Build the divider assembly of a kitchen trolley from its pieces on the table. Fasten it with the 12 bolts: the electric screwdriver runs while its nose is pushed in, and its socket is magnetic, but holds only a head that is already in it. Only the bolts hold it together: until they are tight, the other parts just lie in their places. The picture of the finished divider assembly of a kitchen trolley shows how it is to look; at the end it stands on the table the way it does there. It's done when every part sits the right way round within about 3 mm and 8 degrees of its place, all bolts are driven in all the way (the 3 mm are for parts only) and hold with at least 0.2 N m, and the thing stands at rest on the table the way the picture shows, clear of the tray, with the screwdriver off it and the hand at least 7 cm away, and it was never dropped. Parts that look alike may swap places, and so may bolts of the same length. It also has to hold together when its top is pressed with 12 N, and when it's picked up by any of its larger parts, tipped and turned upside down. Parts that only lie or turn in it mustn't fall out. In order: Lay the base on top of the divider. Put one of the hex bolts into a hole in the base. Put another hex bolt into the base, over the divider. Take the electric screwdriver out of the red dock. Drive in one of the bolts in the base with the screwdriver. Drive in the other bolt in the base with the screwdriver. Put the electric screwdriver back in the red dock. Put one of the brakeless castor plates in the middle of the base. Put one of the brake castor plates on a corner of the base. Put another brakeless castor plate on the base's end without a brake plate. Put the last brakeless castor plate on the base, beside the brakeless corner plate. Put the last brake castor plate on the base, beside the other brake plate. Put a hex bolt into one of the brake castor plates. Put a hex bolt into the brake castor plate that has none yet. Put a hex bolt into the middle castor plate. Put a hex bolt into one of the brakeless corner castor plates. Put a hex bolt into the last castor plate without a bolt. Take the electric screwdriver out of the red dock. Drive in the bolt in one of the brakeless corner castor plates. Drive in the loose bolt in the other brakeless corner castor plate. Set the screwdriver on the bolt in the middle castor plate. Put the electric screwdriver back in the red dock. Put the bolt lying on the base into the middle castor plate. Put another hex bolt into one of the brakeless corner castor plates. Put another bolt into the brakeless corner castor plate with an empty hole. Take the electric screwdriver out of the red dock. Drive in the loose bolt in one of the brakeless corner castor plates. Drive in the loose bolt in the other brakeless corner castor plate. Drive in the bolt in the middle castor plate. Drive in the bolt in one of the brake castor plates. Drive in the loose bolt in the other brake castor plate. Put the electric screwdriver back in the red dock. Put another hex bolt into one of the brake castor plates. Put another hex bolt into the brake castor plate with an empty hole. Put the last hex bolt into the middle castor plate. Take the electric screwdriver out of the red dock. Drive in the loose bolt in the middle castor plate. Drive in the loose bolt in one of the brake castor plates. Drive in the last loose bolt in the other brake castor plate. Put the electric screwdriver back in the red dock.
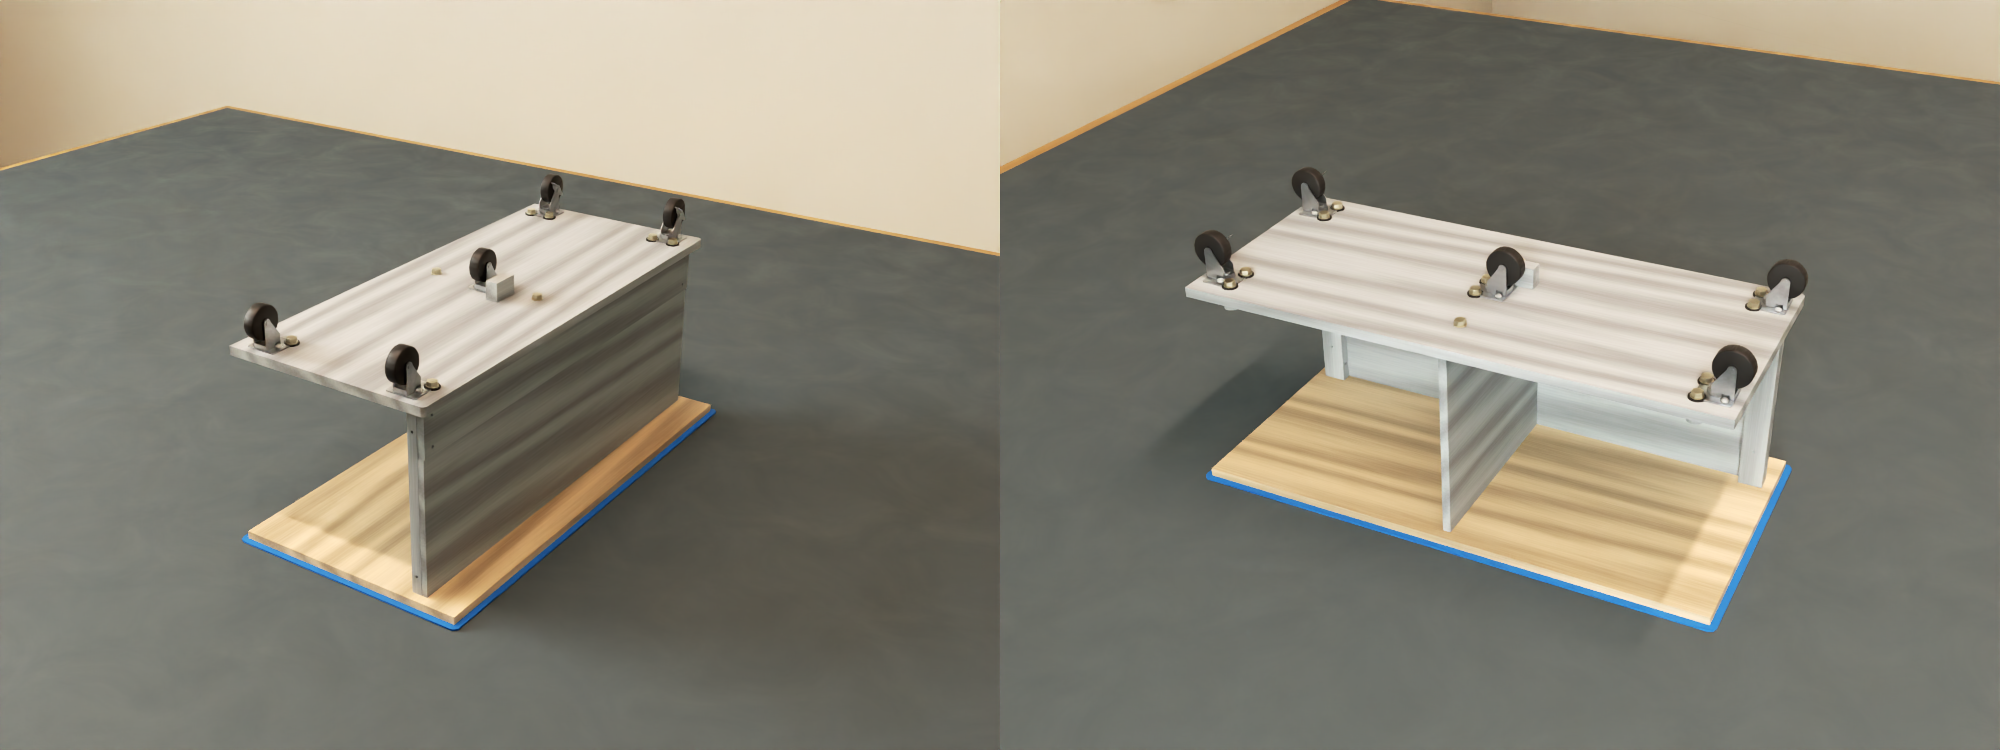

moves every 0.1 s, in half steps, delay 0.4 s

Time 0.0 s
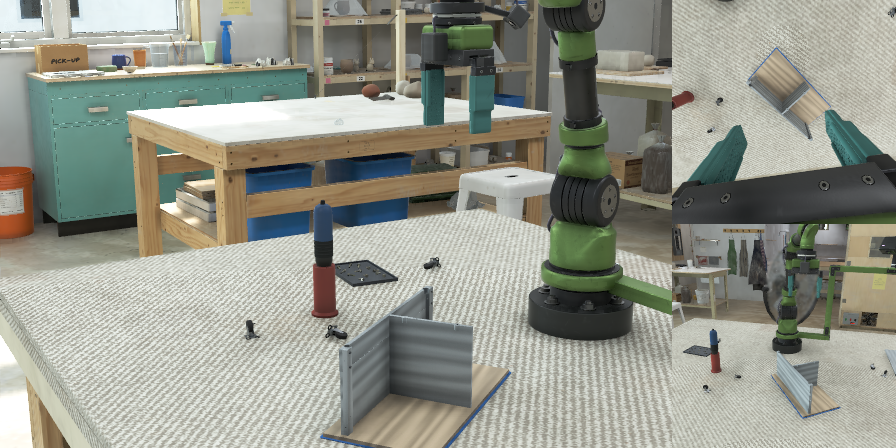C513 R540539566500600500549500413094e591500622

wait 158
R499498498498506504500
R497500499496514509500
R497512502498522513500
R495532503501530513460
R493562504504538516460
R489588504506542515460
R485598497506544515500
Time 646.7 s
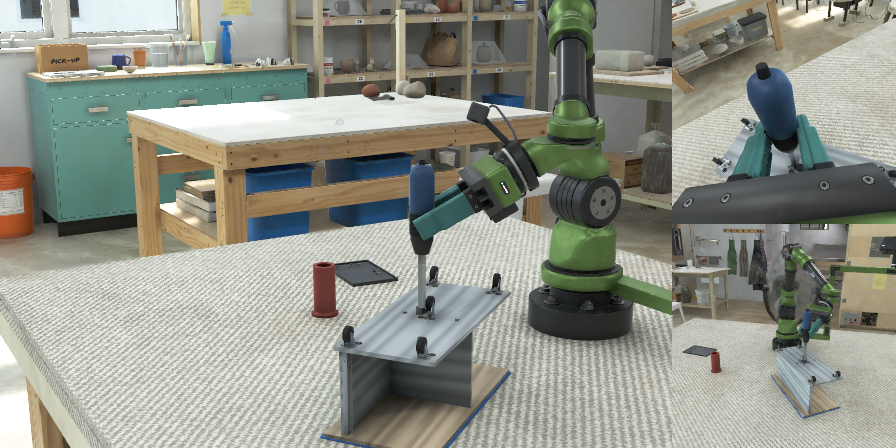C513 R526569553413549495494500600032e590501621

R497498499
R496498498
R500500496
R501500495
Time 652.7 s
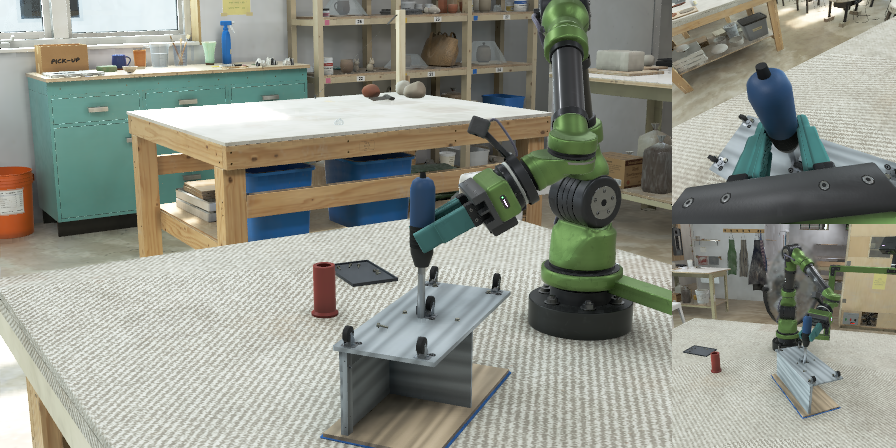C513 R526573553413549494493500600032e587502619

hold
R501508502
hold
hold
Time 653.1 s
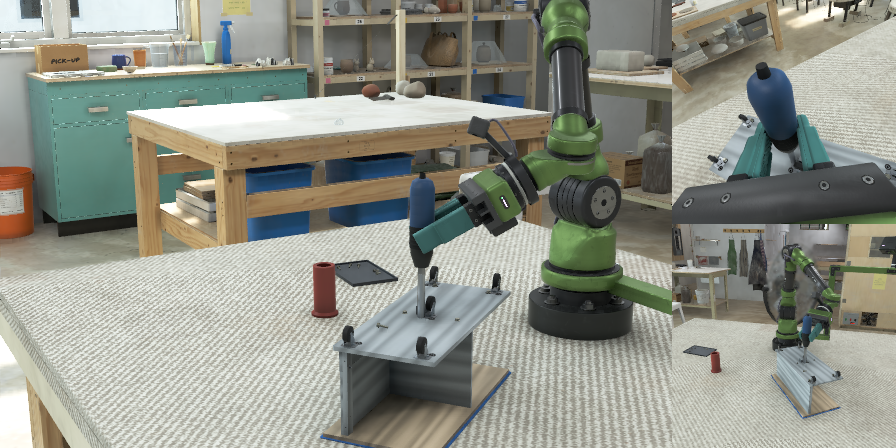C513 R526573553413549495494500600032e587502619

R498508501
hold
hold
hold
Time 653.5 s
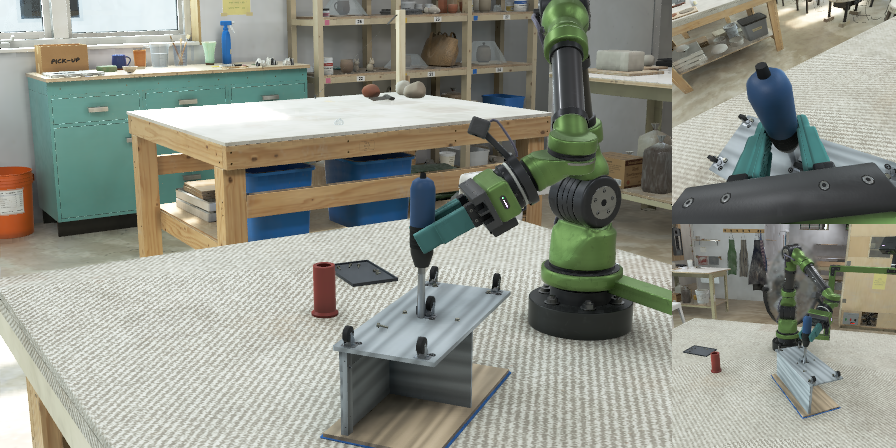C513 R526573553413549495494500600032e587502619

hold
hold
hold
hold
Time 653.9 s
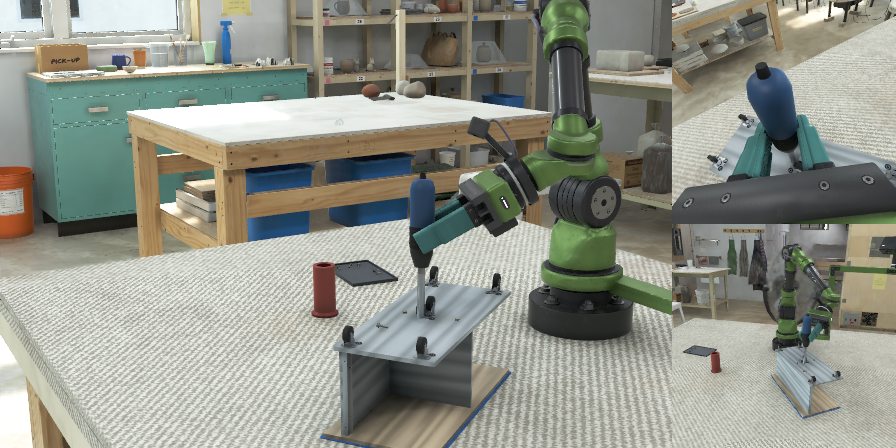C513 R526573553413549495494500600032e587502619

hold
R501510502
hold
hold
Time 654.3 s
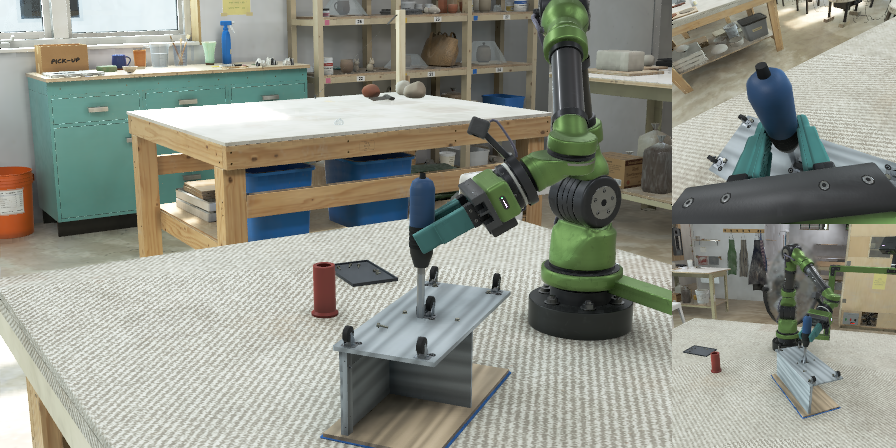C513 R526573553413548495494499600032e587502619

hold
hold
hold
hold
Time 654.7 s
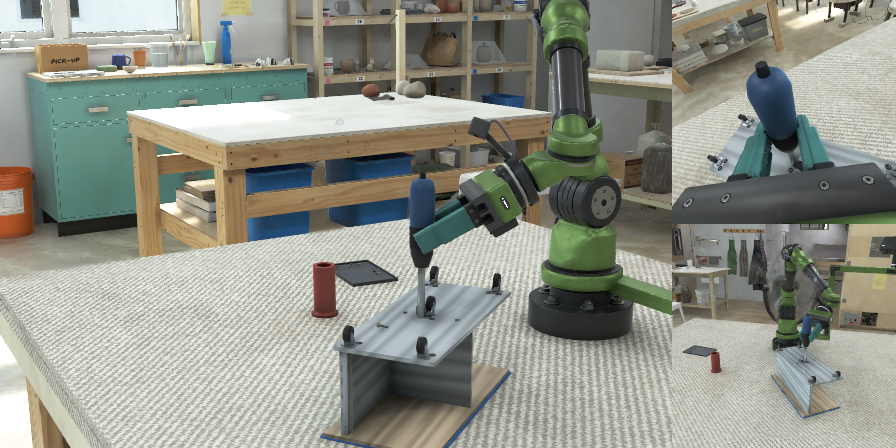C513 R526573553413548494494500600032e587502619

hold
hold
hold
hold
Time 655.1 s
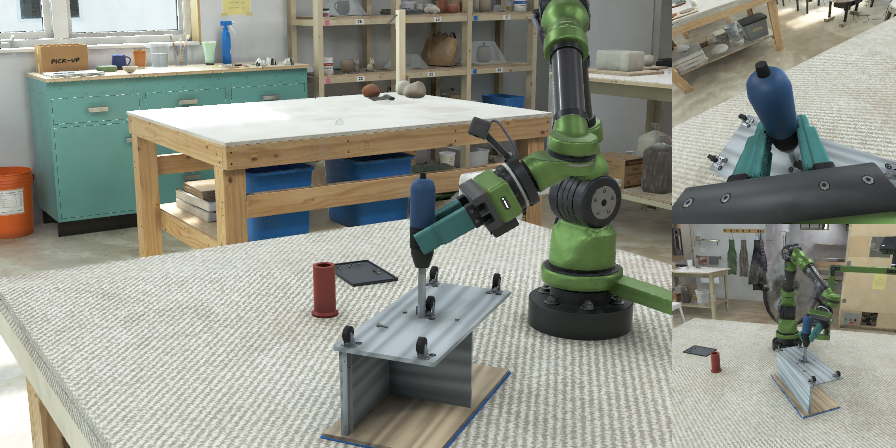C513 R526573553413548494493500600032e587502619

hold
hold
hold
hold
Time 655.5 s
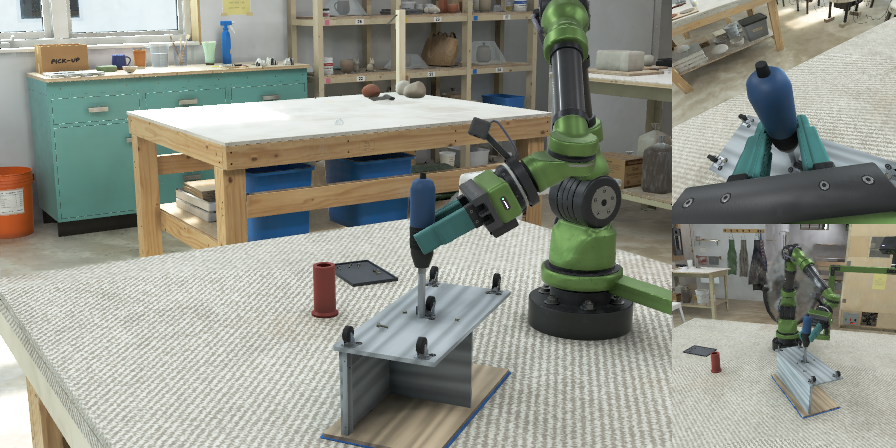C513 R526573553413548494493500600032e587502619

R498508501
hold
hold
R499510503
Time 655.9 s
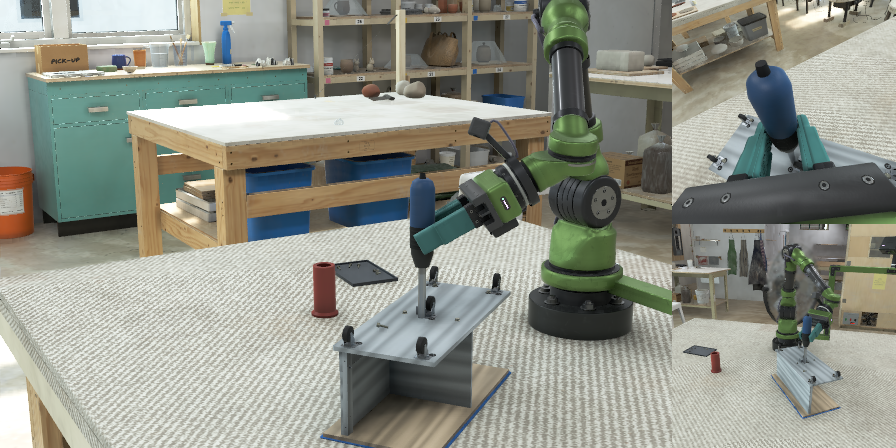C513 R526574553413549494493500600032e587502619

hold
hold
hold
hold
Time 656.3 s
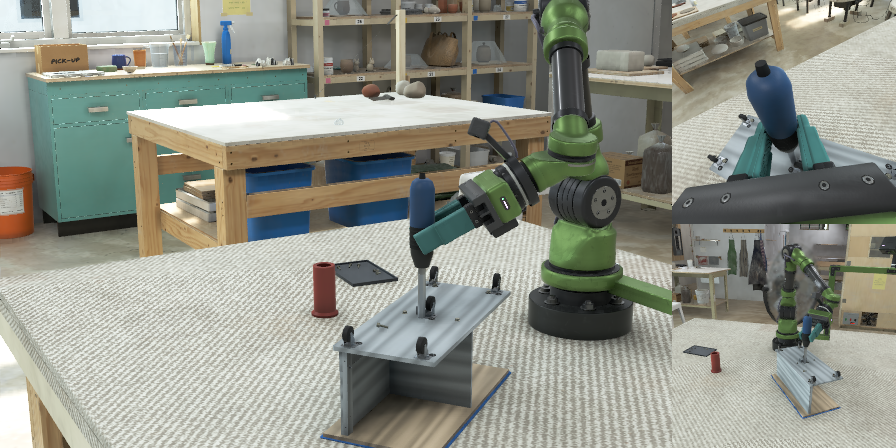C513 R526574553413548494493500600032e587502619

hold
hold
hold
hold
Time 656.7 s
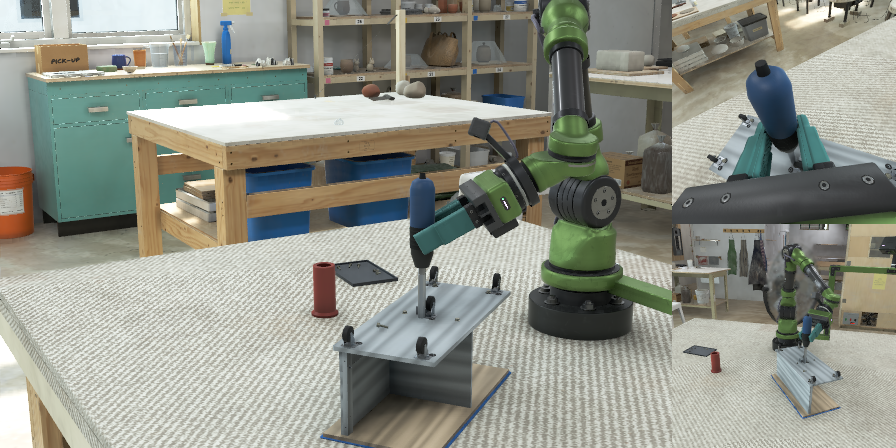C513 R526574553413548494493500600032e587502619

hold
hold
hold
hold
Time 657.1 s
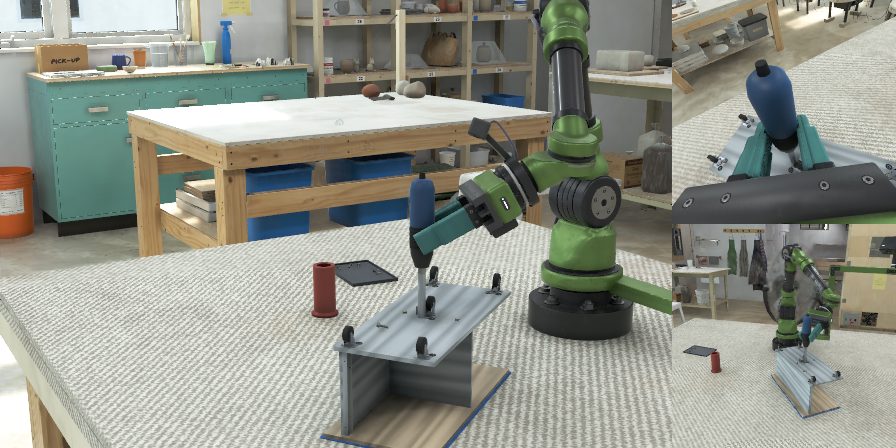C513 R526574553413548494493500600032e587502619

hold
hold
hold
hold
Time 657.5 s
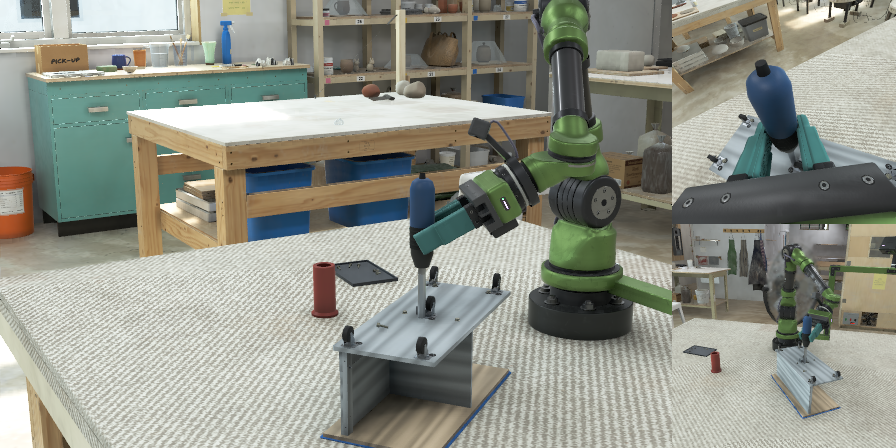C513 R526574553413548494493500600032e587502619

Re488502500
hold
hold
hold
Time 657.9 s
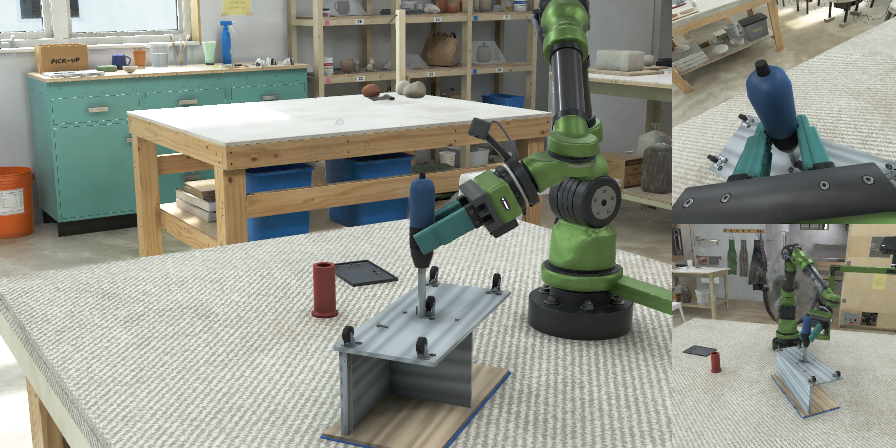C513 R526574553413548494493500600032e587502619

hold
R498512501
R500510500
hold
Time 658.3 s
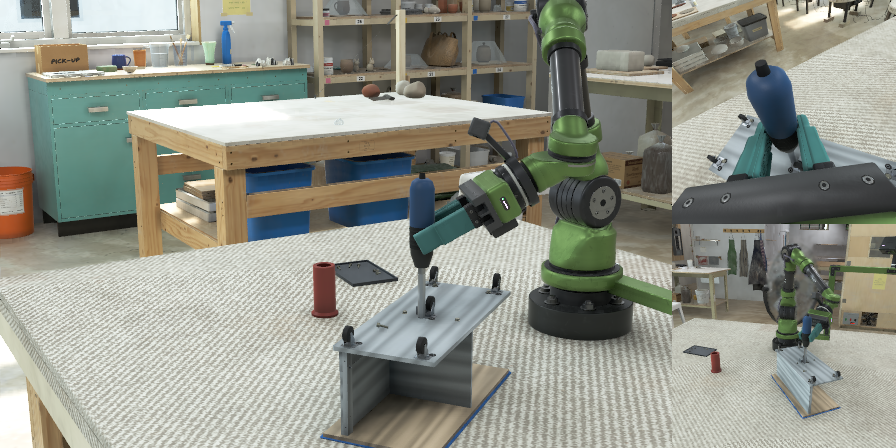C513 R526574553413548494494500600032e586502619

hold
hold
hold
hold
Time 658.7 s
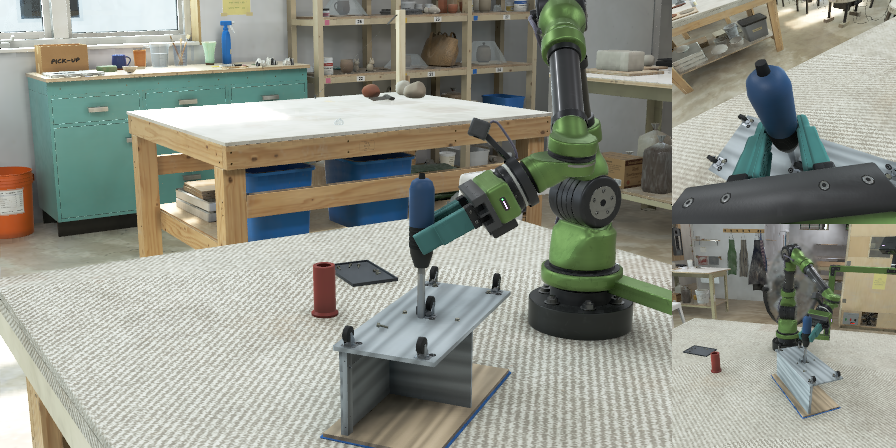C513 R526574553413548495494500600032e586502619

hold
hold
hold
hold
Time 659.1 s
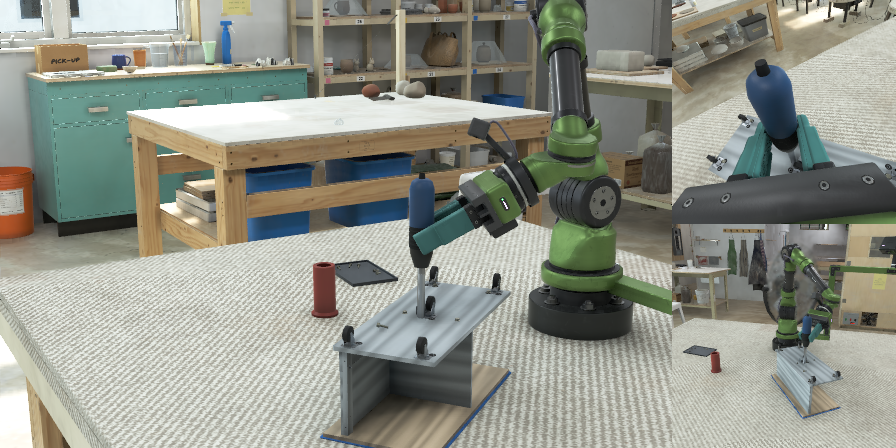C513 R526574553413548495494500600032e586502619

R499502503
R500498500
R498492501
R499490503
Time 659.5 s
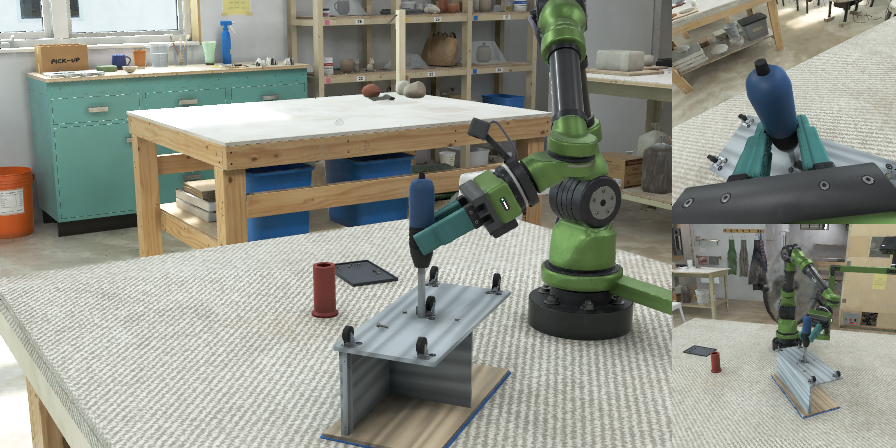C513 R526574553413548494494500600032e586502619

R500488500
R500488500
R500492500
hold
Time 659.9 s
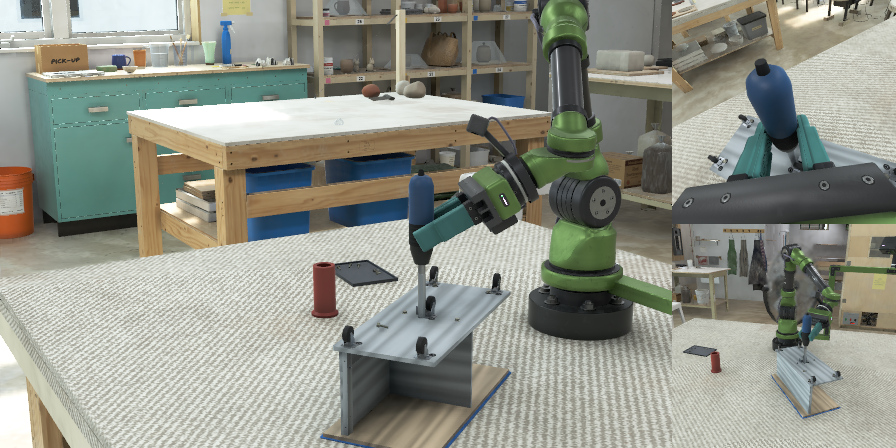C513 R526572553413549495494500600032e587502620

hold
hold
hold
hold
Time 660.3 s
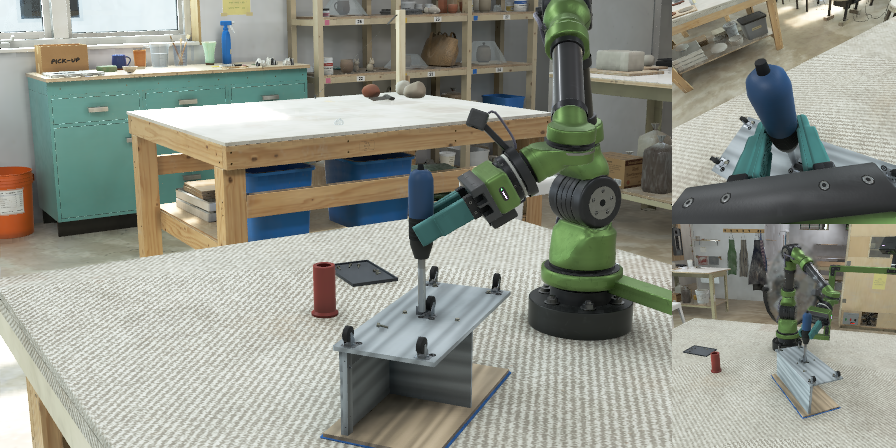C513 R526571553413549495494500600032e588501621

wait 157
R500496500
R500490500
R500486500
R500482500
R500478500
R500470500
R498464504498502501500
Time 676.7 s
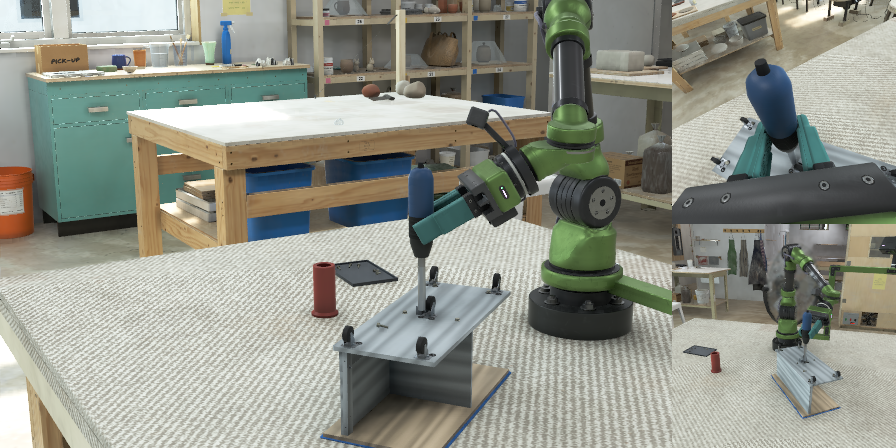C513 R526570553413549495494500600032e589501621

R493462516498508504500
R487462533498516508500
R481466559497526506500
R477476580499532503500
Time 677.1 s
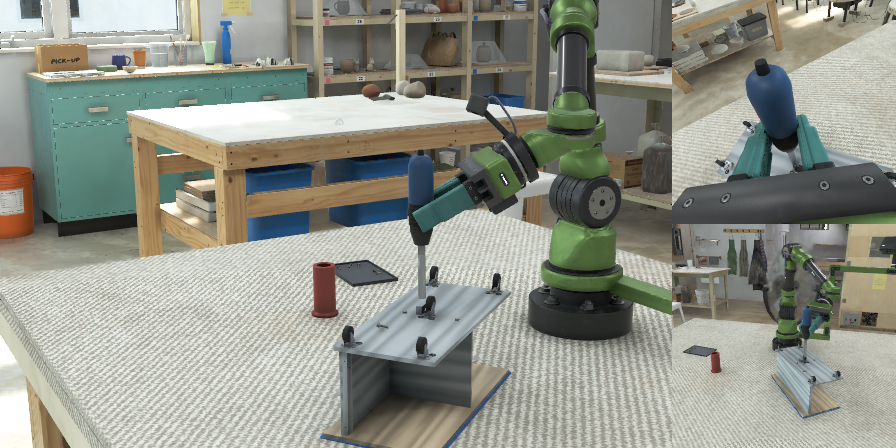C513 R526565553413549495494500600032e592500623

R474496596502536496500
R475512602504536491500
R477524601504534491500
R479528600504532491500
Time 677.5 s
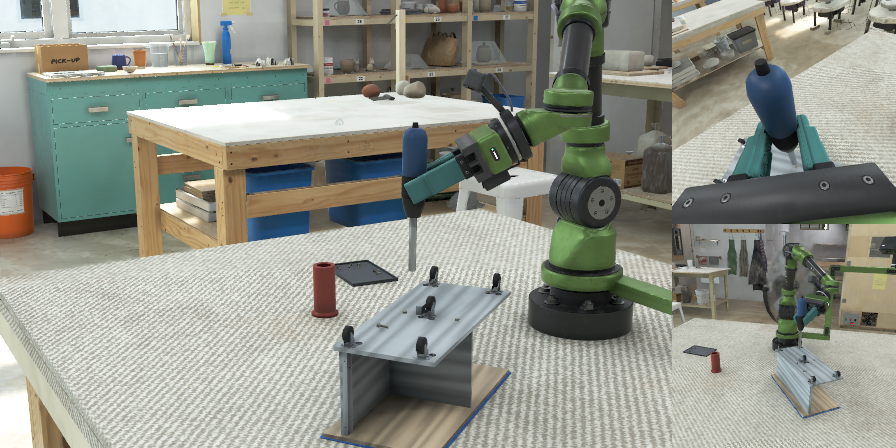C513 R523557561411546504506502600032e597500626

R479530600503532489500
R478528598503532489500
R474522596502532492500
R470518596501532495500
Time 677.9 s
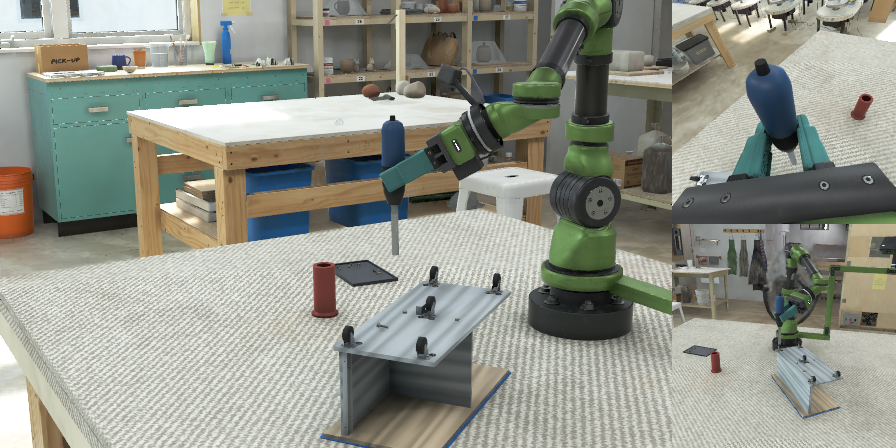C513 R518559582418550528532499595032e601499628

R468514597501530497500
R465508596500530500500
R461502594499530503500
R458498591500530507500
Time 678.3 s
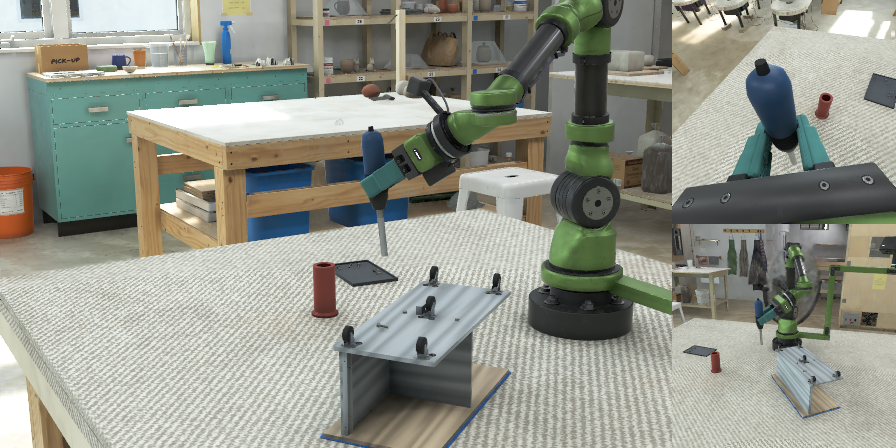C513 R513565604432556547553494584032e599499629

R456498588499532510500
R458502584501532511500
R464512574503530510500
R470522561503528510500
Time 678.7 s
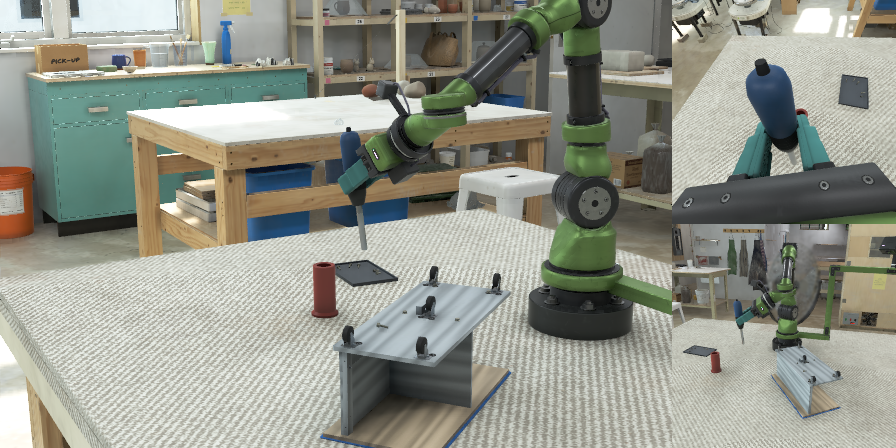C513 R505568626445556562572494569032e594499629

R479528544504524507500e440518509
R489530529504518502500
R496526516503512501500
R497516506503506501500
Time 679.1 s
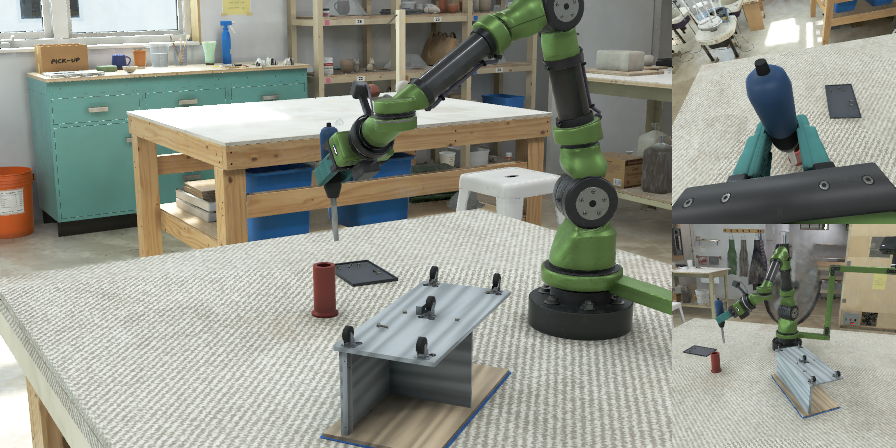C513 R496569644458553574587499550032e583501630

R499506503
hold
hold
hold
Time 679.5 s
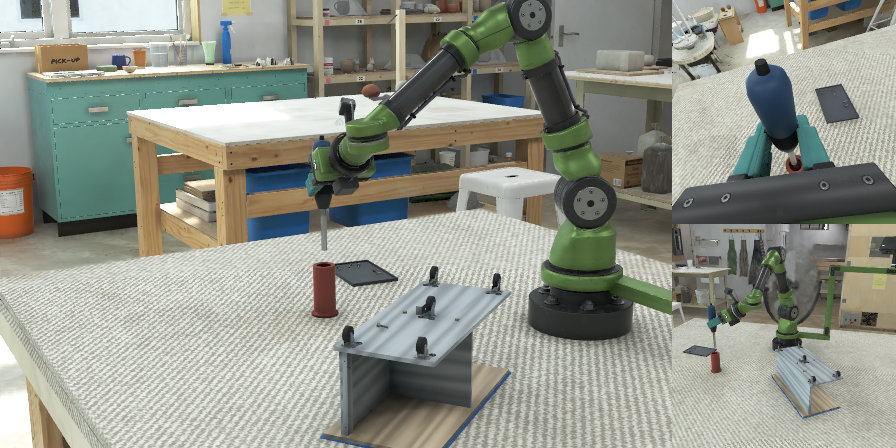C513 R493575652468550581593500537032e572505631

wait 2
R500504500
R500520500
R500536500503502501500
R500546500
R500550500
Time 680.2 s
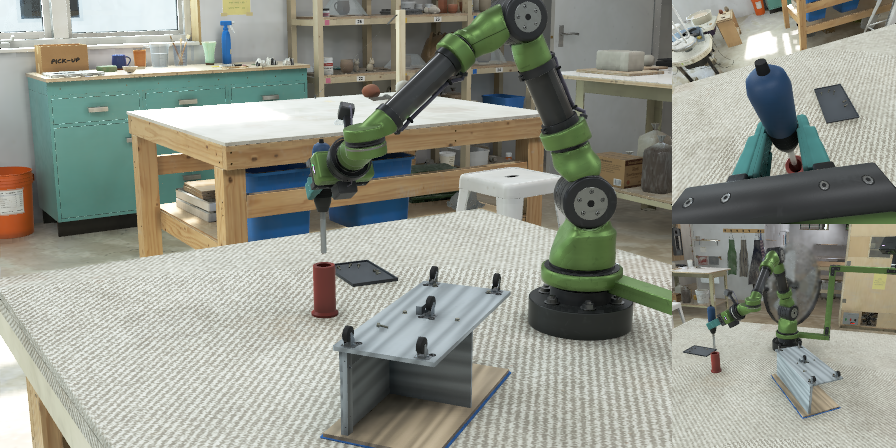C513 R493576652469549581593500536032e571505631

R502552499
R502552499
R500548500
R499542498
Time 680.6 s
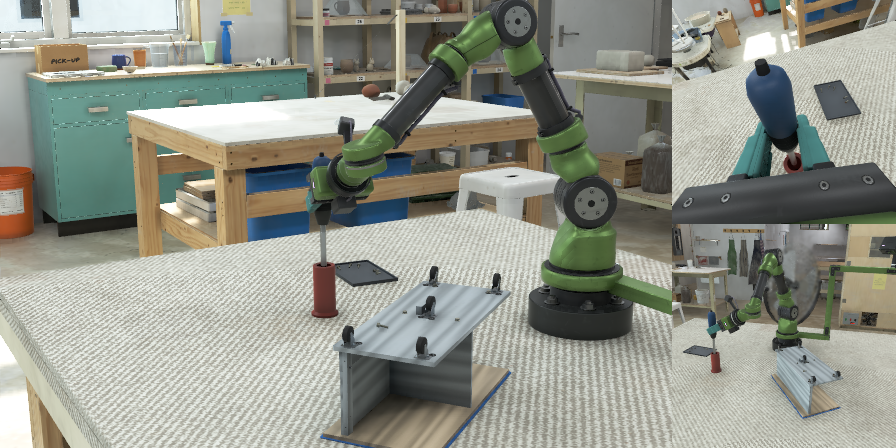C513 R493583652469548582594500535032e566507631

R501536497
R502528499
R500518500
R500510500
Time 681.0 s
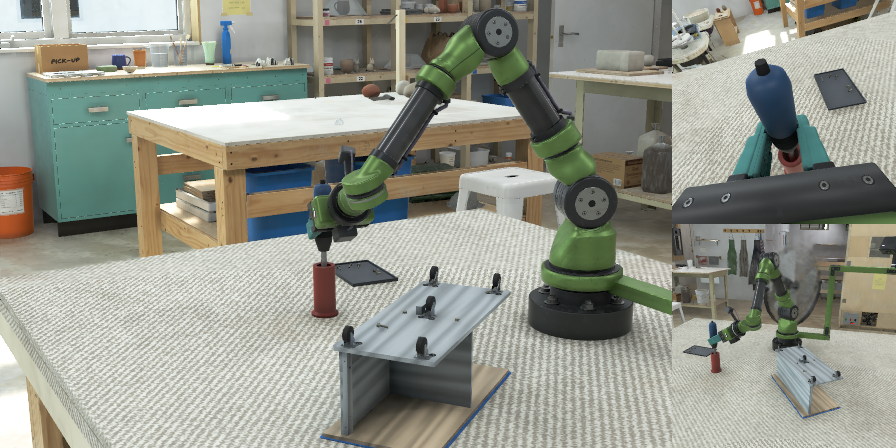C513 R493595652469548582594500535032e559511630

R500506500
R500504500
hold
hold
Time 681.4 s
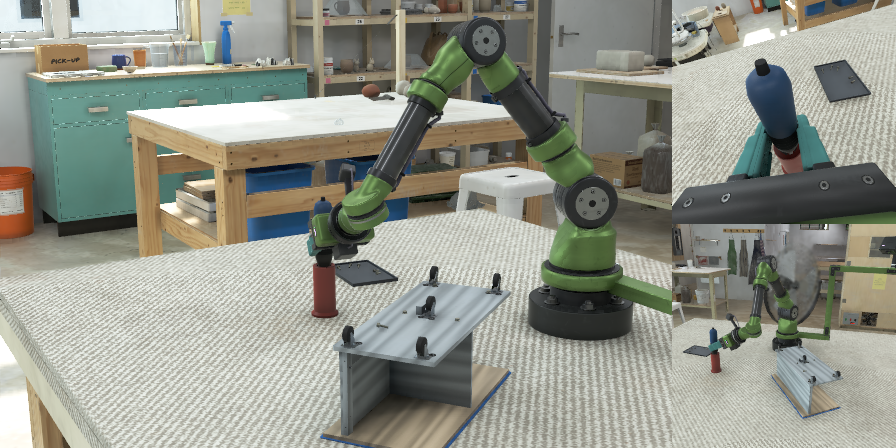C513 R493601652469548582594500535032e555514629

hold
hold
R498500501500500500526
hold
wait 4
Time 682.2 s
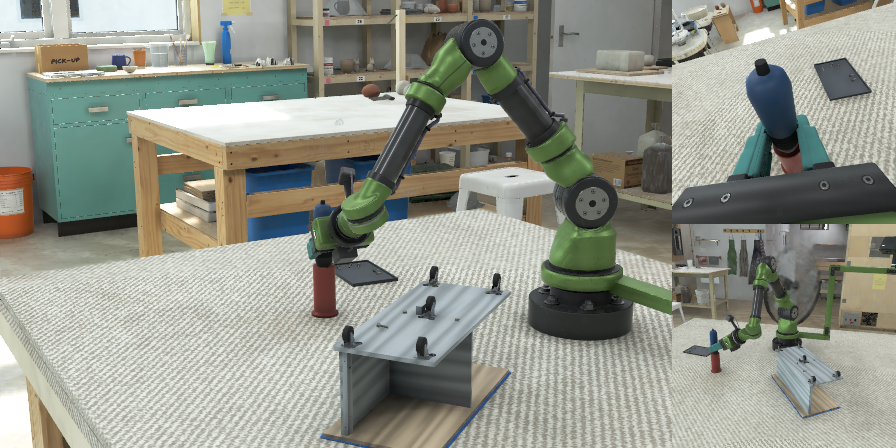C513 R493603652469548582594500535032e554515629

hold
hold
R502500499
R505500493
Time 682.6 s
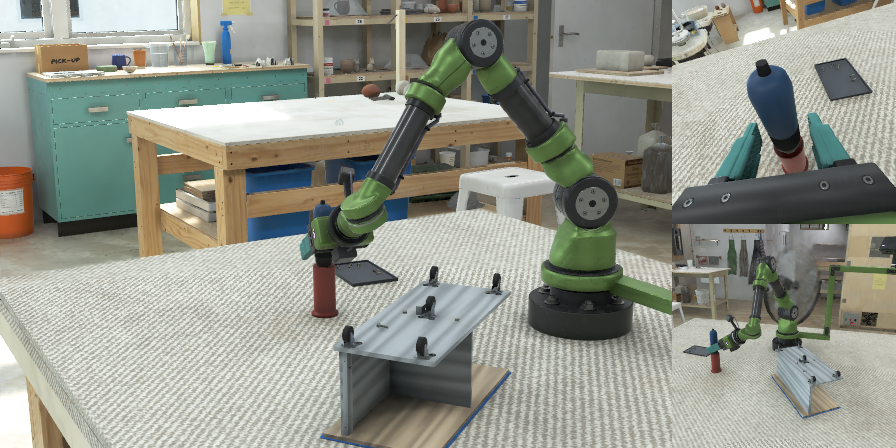C513 R493602652469548582594500535058e554515629

R507500484
R512496472
R515492462
R517488453e507496489
R517486453
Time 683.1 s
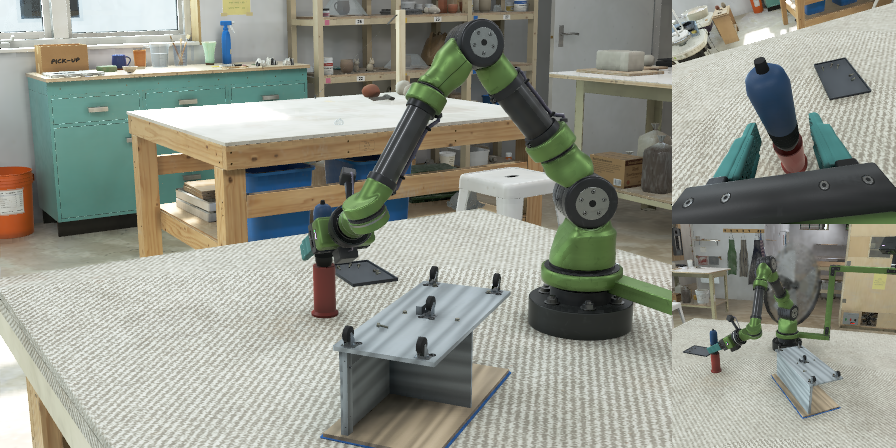C513 R494603651469548582594500535058e554515629

R511490471
hold
hold
hold
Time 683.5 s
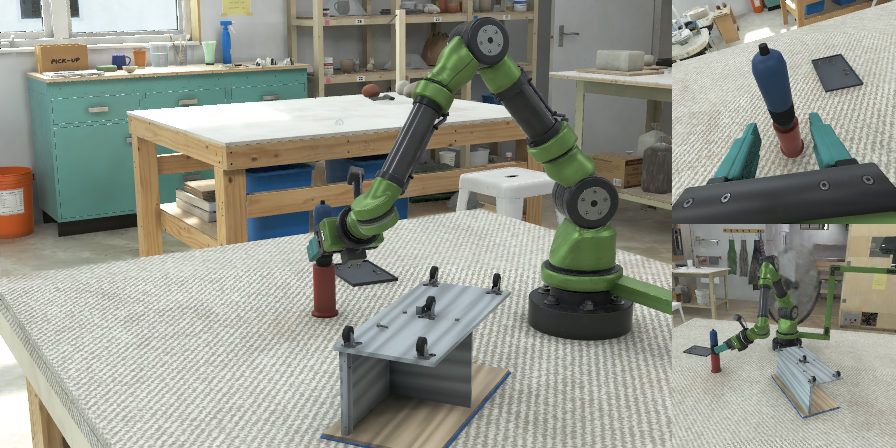C513 R497600642469548582594500535058e556514626

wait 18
R500498500
R500494500
R500488500
R500482500
R500478500499498498500
